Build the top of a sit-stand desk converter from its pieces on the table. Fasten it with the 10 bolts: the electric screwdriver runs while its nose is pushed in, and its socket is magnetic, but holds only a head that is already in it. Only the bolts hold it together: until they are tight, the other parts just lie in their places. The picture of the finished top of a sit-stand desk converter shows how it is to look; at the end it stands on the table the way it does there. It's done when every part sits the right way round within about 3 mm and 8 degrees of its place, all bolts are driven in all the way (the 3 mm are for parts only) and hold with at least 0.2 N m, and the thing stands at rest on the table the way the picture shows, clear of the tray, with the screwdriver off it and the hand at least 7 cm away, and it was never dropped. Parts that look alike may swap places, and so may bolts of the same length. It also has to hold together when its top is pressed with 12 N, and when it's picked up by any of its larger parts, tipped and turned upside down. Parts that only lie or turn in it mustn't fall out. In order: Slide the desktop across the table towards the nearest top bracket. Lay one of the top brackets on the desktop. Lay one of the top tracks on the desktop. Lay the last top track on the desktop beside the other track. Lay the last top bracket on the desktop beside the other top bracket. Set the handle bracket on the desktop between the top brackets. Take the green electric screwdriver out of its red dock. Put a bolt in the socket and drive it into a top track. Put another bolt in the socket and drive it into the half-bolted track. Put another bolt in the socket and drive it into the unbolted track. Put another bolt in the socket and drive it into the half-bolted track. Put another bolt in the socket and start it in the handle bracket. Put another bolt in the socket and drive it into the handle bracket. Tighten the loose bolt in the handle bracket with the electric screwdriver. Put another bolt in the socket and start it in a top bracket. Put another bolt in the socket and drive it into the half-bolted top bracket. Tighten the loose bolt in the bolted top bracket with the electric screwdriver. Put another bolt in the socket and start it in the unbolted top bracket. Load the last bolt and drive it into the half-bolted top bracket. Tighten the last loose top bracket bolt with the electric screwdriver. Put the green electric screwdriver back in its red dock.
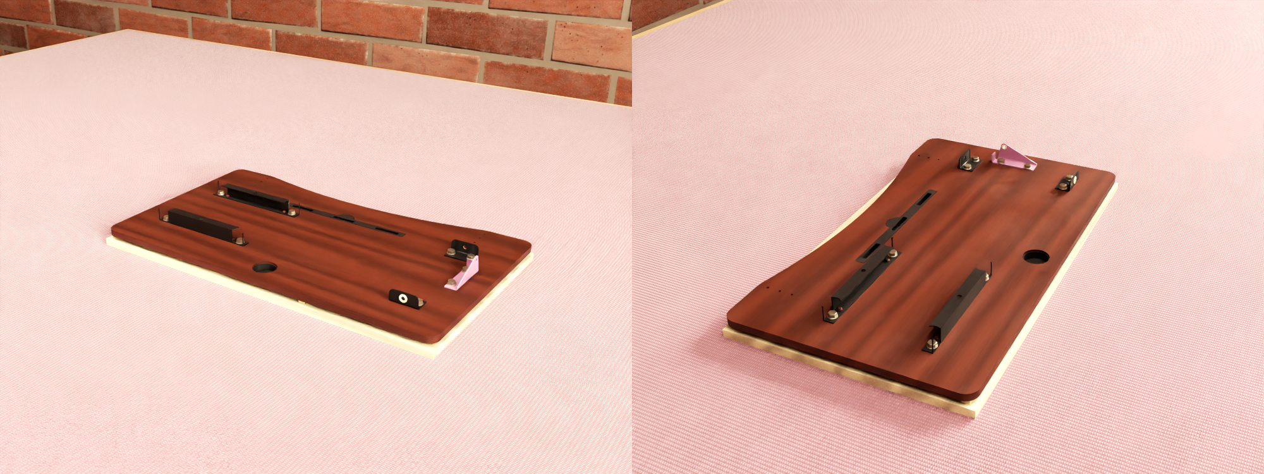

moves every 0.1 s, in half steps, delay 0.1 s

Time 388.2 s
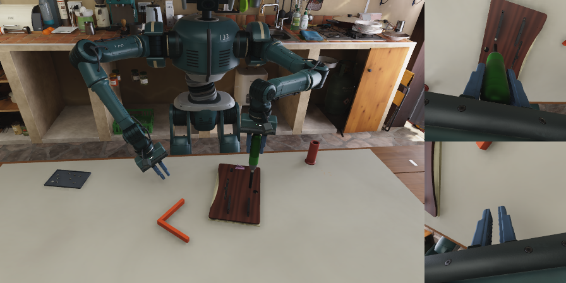C534 R456683462543590505417542463012e395575489 L538640445500600500401500512033e593591496

R389500506521552515500
R389500506521552515500
R390500505519552514500e447514560
R392500506518552516500e450522562
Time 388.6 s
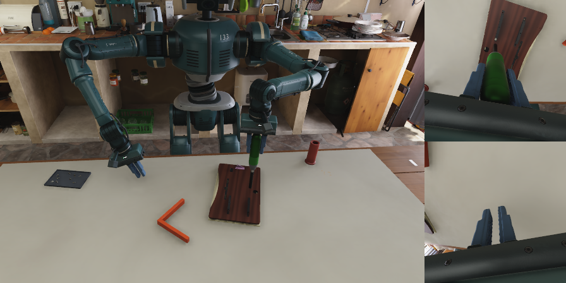C534 R432683463535594505406535504012e381576501 L538640445500600500401500512033e593591496

R392502506517552515500e455526562
R394502507517552515500e462524559
R392500506515554516500e470524555 Le500494500
R393500504513554517500e476522547
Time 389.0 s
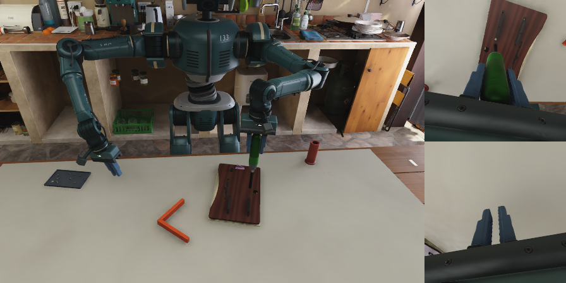C534 R409683465527596505413522543012e372581515 L538640445500600500401500512033e593591496

R391502500511554515500e483518537
R391502500511554515500 Le500498500
R390500502509554514497e491510523
R405512505508546513506 Le500494500
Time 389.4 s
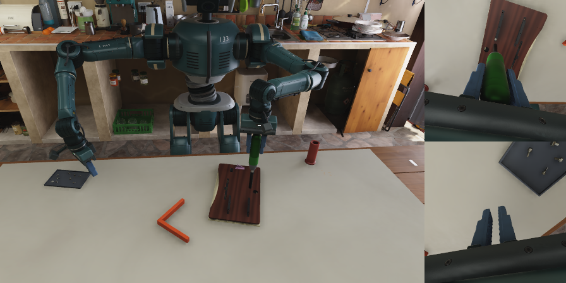C534 R386683466518598505436508576012e368584523 L538640445500600500401500512033e593591496

R428528507506534509500e501518498
R460534501503520507500 Le499492502
R482538504e507520487
R497522498 Le500494500
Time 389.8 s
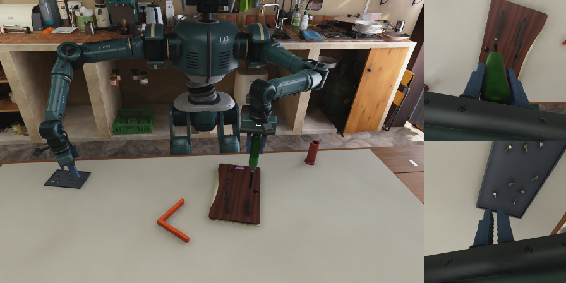C534 R370688467513599506458500591008e368586522 L538640446500600500401500512033e593591496

R496512502
R500500497
hold
hold
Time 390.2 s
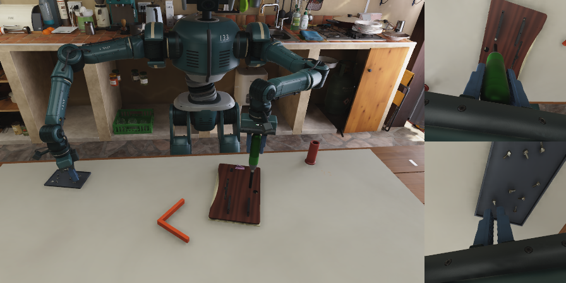C534 R369691467512599505459500591008e369588521 L538640445500600500401500512033e593591496

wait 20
L500498500
hold
hold
hold
hold
hold
hold
hold
hold
hold
hold
hold
hold
hold
hold
R500502500500502500500
R500506500500504500500
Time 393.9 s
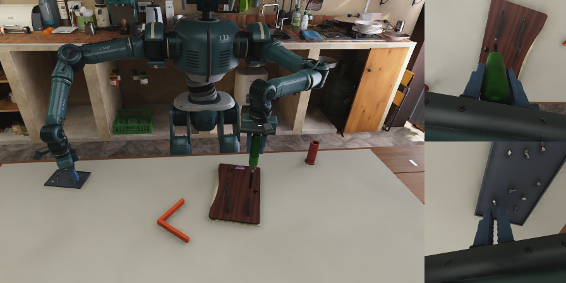C534 R369691467512599505458500591008e369588521 L538640445500600500401500512033e593591496

R499510502500506500500
R499512502500506500500e500510503
R500512500
R497510500500504500500
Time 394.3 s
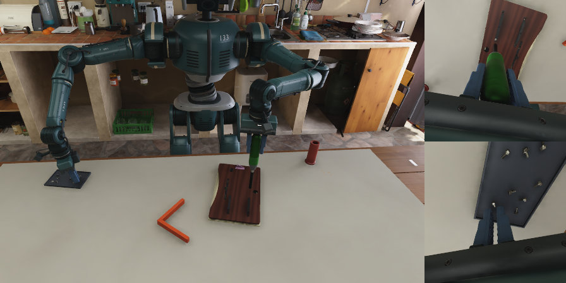C534 R369693467513599505462500593008e369589520 L538640445500600500401500512033e593591496

R498508499498504499500
R499508502e498510506
R499506502
R499506502
